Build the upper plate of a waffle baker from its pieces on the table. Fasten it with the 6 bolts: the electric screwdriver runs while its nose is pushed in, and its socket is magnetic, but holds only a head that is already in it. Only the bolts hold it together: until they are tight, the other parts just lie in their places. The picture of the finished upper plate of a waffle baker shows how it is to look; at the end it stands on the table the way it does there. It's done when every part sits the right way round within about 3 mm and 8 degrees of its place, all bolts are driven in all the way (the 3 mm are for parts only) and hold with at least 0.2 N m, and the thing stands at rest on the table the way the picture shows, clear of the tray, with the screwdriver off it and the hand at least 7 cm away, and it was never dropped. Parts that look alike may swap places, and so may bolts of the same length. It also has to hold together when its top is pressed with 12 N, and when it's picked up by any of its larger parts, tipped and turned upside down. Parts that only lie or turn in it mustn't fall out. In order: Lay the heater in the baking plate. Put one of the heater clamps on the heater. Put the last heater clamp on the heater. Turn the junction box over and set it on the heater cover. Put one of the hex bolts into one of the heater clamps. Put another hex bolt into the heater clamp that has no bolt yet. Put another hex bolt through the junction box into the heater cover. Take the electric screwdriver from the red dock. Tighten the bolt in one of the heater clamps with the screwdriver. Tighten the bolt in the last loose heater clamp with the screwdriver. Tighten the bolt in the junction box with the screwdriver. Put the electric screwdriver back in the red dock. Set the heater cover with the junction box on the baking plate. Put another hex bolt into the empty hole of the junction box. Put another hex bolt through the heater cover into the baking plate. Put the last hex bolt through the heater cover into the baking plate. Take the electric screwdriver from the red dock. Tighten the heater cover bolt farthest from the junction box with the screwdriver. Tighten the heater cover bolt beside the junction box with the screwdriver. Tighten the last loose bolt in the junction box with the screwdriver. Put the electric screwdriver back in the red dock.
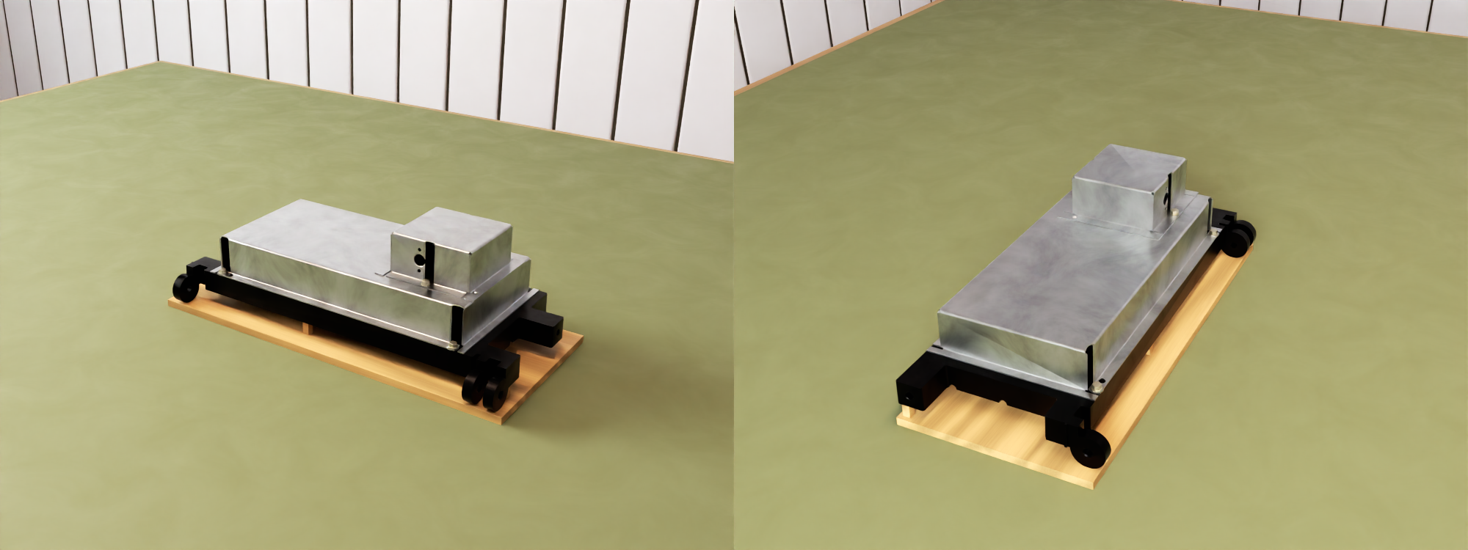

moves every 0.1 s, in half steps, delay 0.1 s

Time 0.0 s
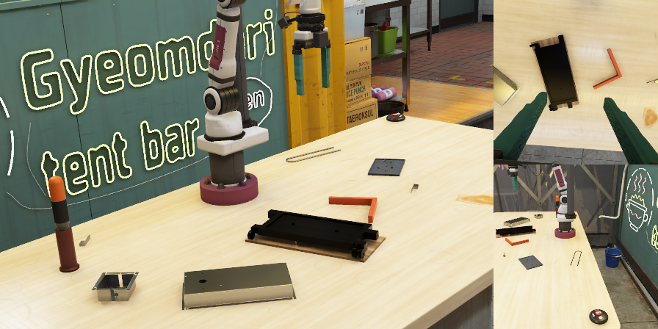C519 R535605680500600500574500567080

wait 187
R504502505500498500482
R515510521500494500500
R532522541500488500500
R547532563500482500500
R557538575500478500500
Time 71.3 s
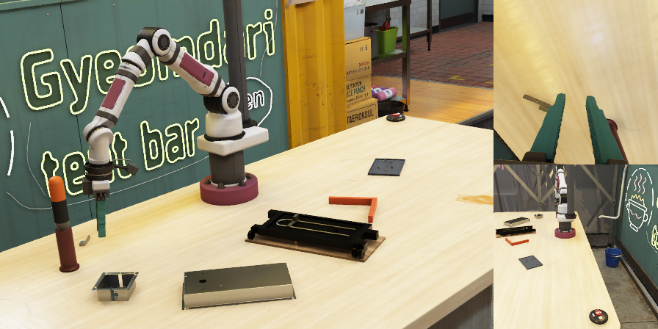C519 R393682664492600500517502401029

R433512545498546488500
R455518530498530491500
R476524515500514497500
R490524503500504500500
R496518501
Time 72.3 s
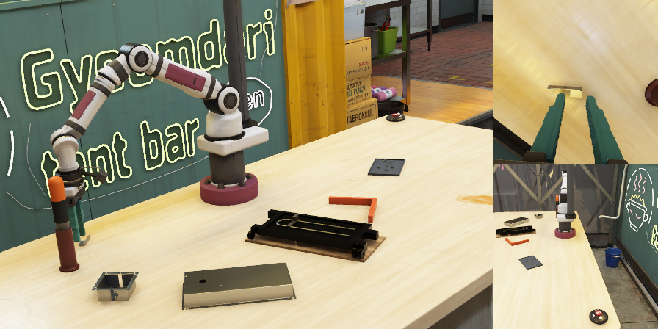C519 R381689672500600500488500401029

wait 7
R500502500
R500508500500496500500
R502514499500494500500
R502514499
R501512502
R501510502
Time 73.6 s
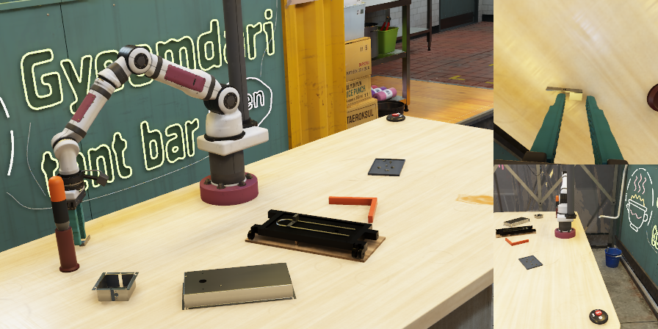C519 R381692672500600500491500400029

R500506500
R500504500
R500504500
R500502500500500500471
hold
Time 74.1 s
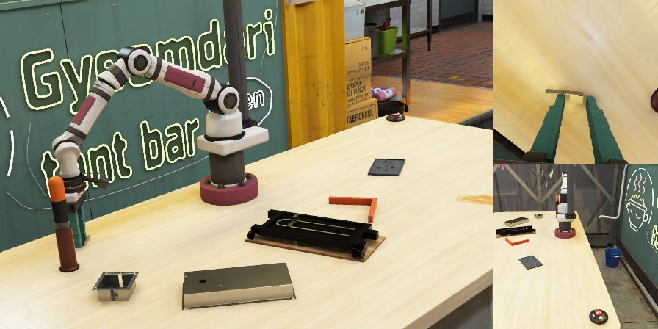C519 R381693672500600500491500400029

R500500500
hold
hold
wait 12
R502494499
R503478500500502500500
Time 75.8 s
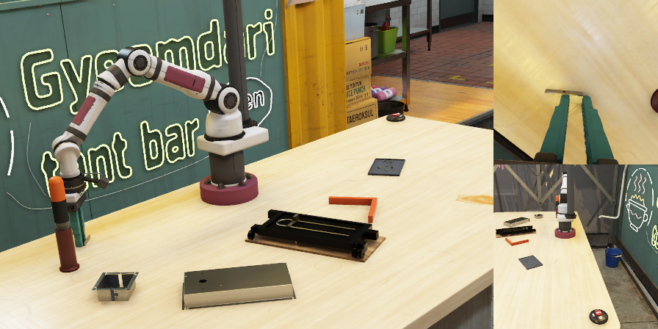C519 R381693672500600500491500400017

R516466494500506500500
R544468484500512500500
R571482476500516500500
R587498470502518499500
R590508467500518497500
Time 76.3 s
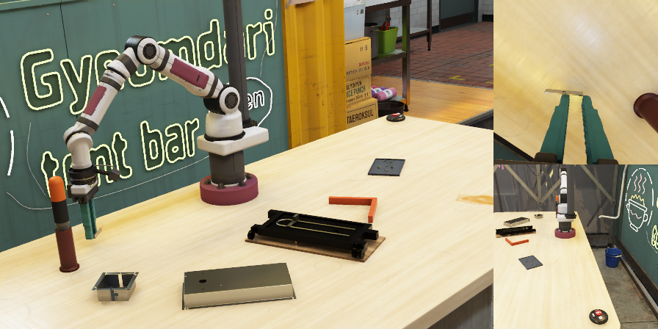C519 R394687668499600500480500402017

R587512467500518497500
R575512472499514498500
R553516482499510498500
R532518492499506498500
R516516497
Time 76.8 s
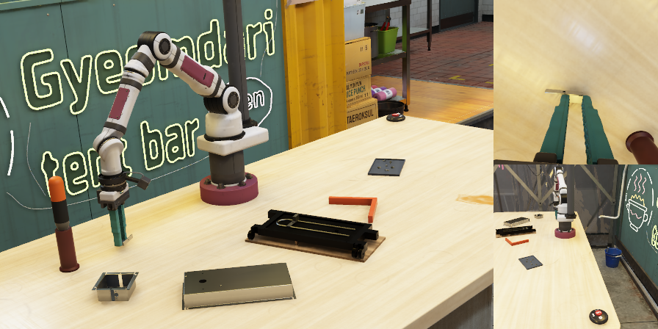C519 R410691662500600500470500405017

R506514501
R500510500
R500506500
hold
R500500500500500500515
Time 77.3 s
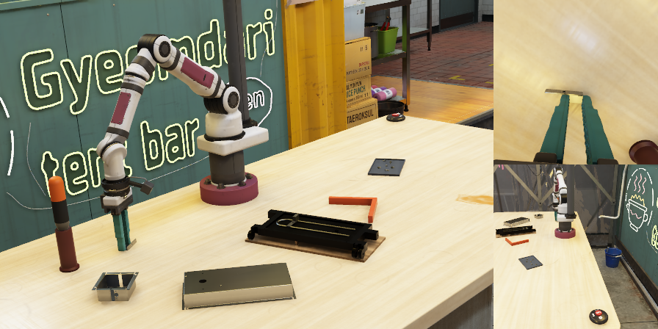C519 R411693662500600500469500405017

R500500500500500500512
hold
hold
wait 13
R500490500499500496500
R503474500498500491500
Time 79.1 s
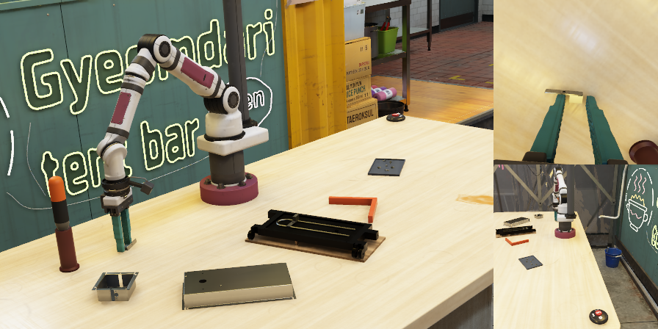C519 R411693662500600500469500405029

R506470501494500474500
R509476498486500452500
R509482498481500436500
R506480495477500431500
R502482496478500433500
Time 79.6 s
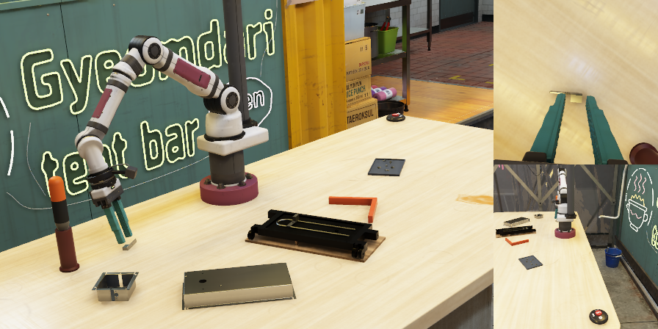C519 R412686662536593490470501405029

R499486498479500437500
R498498501483502452500
R497512503489502470500
R497520503496500485500
R498518501
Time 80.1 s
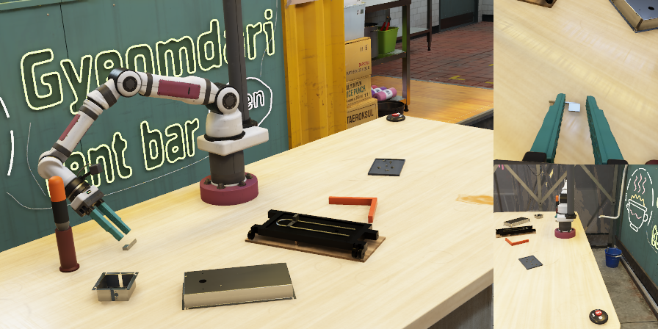C519 R412686662570568478469500405029

R500514500
R500510500
hold
hold
hold
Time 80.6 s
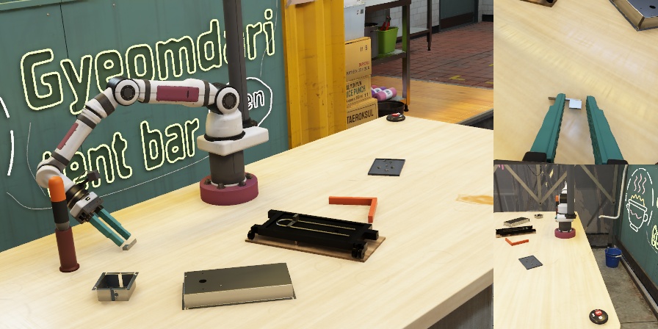C519 R412688662571567478470501405029

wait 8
R500506500
R497512500
R497514500
R500512500
R500510500
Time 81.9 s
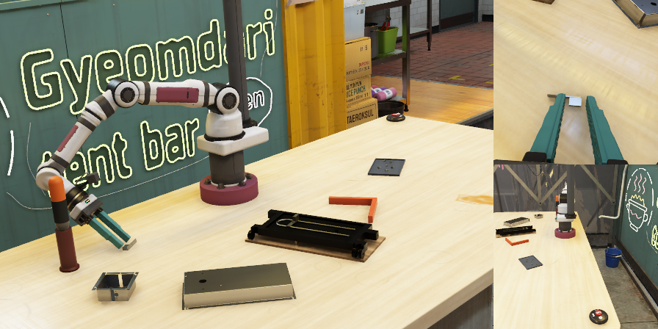C519 R412690662571567478470501405029

R500506500
R500504500
R500504500
hold
hold
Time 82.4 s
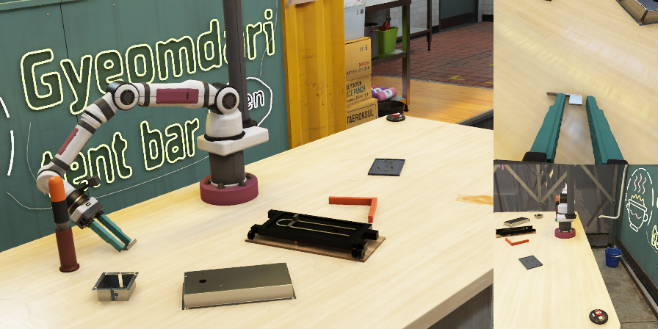C519 R412692662571567478470501405029

R500500500500500500471
hold
hold
hold
hold
hold
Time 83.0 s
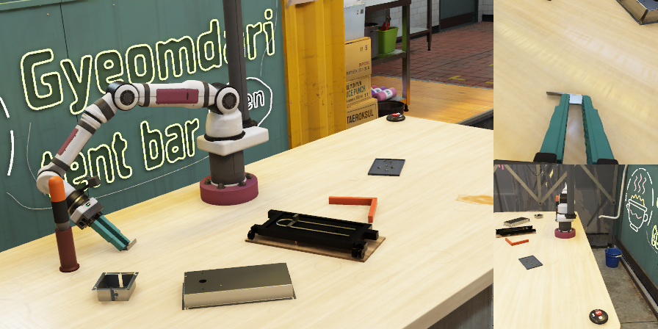C519 R412692662571567478470501405017

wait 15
R500490500500498503500
R501474502500494510500
R516464500502480522500
R543464498504462533500
R567472497505448540500
R579484495503440542500
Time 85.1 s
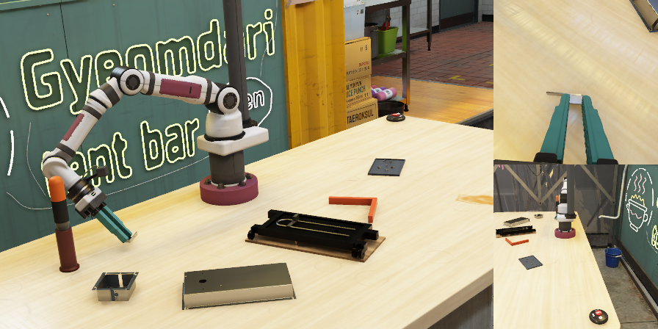C519 R417685661560580491488498401017

R582492492499436540500
R582498492495434538500
R582498489492434535500
R581496488489434530500
R579496486484434528500
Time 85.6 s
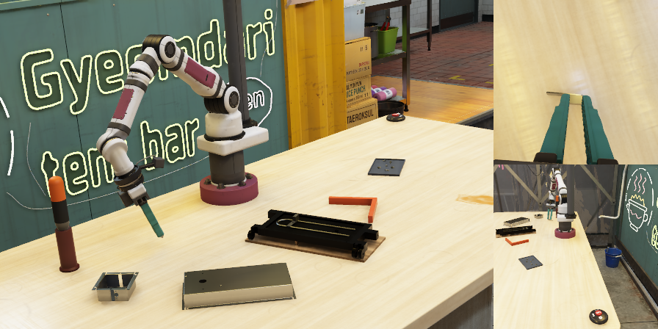C519 R438684659526596513545500411017

R582496487482432525500
R587494486479432522500
R588494484477434519500
R590494483474434516500
R591494485475434513500
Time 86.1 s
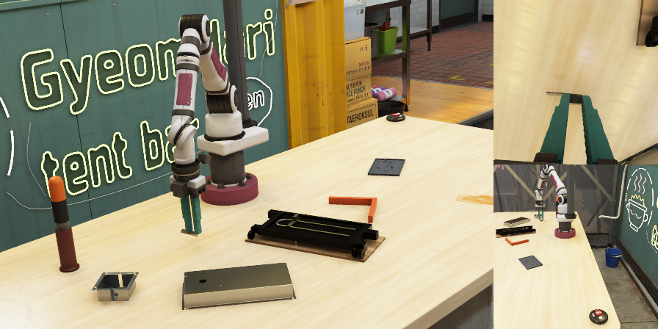C519 R461682655497600501588503452017

R598494487474432509500
R602492489471432503500
R606490490470434499500
R610490495471434496500
R612490498471436490500
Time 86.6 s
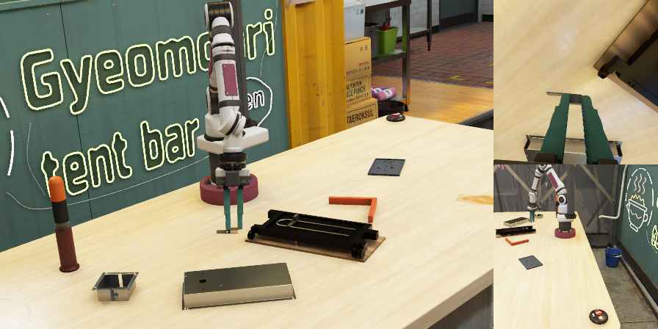C519 R487680651498596473599505510017

R616492503473440486500
R620496505473442483500
R620498507473442480500
R620496510475444476500
R620494510477446472500
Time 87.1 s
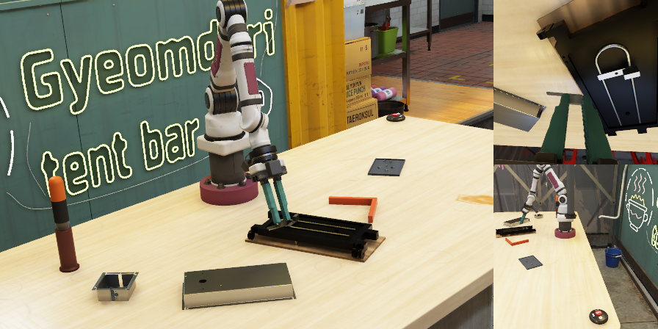C519 R517677652528586457581503559017

R614492510479450471500
R603492509483454473500
R579500508487464477500
R549514503493480485500
R523522502498492491500
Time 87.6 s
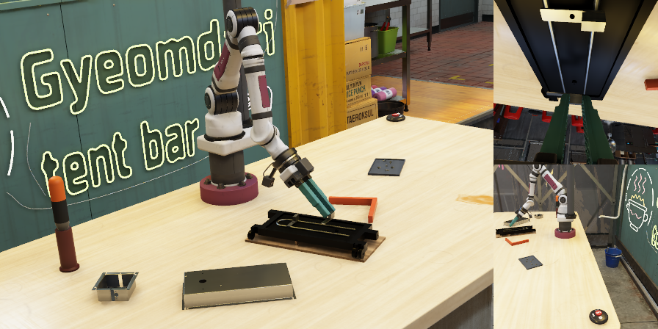C519 R543676654561570462553500585017

R507522499500498497500
R500518497
R499512498
hold
hold
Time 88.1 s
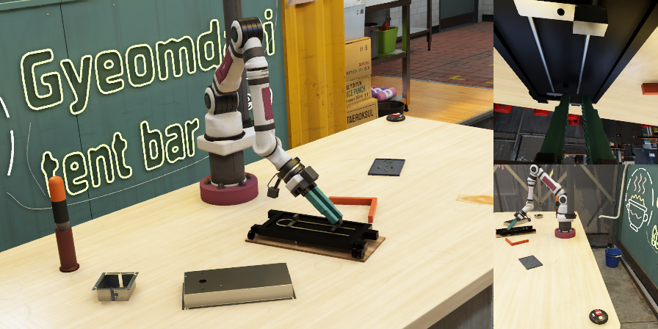C519 R545681654563568463551499586017

hold
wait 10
R500504500
R500508500
R500508500
R500508500
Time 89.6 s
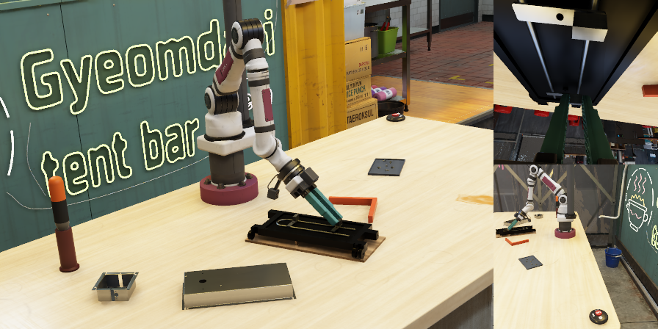C519 R545682654563568463551499586017

hold
R500504500
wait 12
R500502500500500500515
R500502500500500500509
hold
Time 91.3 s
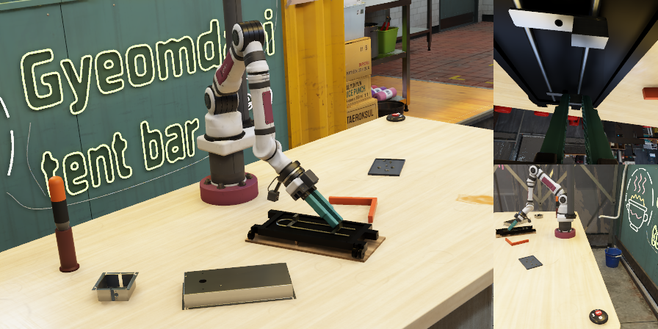C519 R545682654563568463551500586017

hold
hold
hold
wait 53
R500496500
R499478498503504500500
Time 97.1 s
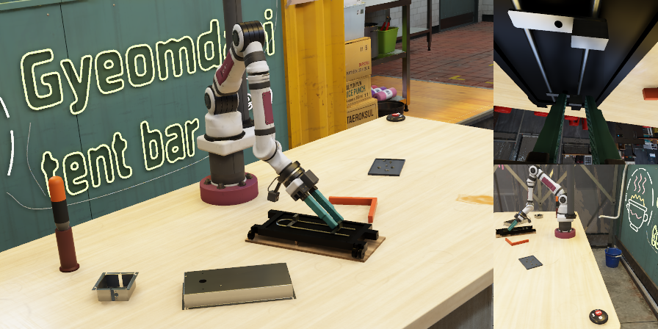C519 R545682654563568463551500586026

R495462494507512499500
R483458480515534496500
R469462463523554494500
R458478449529562491500
R453494440531566490500
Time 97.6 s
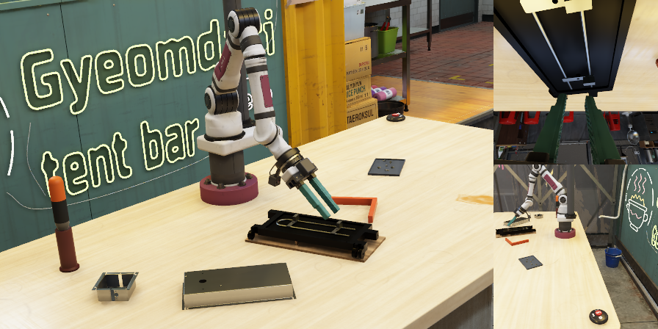C519 R539674647552572455576485563026

R446502438530568489500
R445504439527568488474
R447504442525570487500
R450502443525570487500
R450502443523570484500
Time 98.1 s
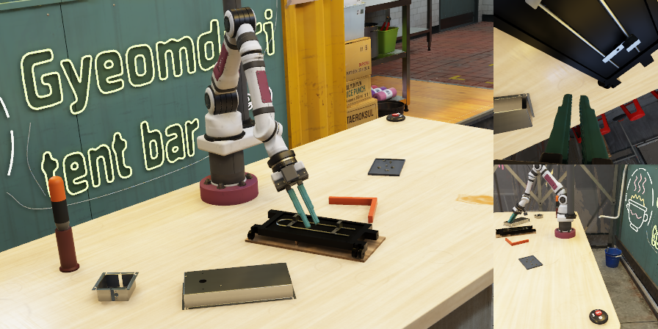C519 R525674632531580448594465502000

R450502443522570482500
R450502443520570481500
R449500444519570479500
R449500444518568478500
R447500442515568477500
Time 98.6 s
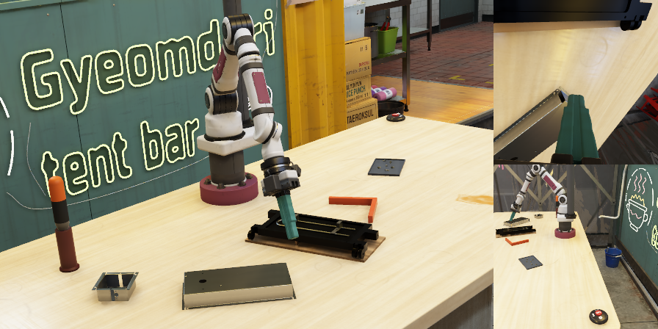C519 R513675618514586450568455442000

R450500445514570476500
R450500448514570476500
R451502450512570474500
R452504451510570474500
R455504452510568474500
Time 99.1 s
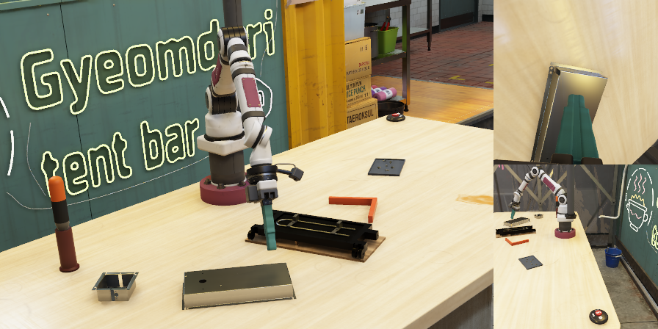C519 R500676605504590456509456411000

R458504449508568472500
R458502449507568471500
R458502449507568471500
R458502449507566471500
R458502449506566469500
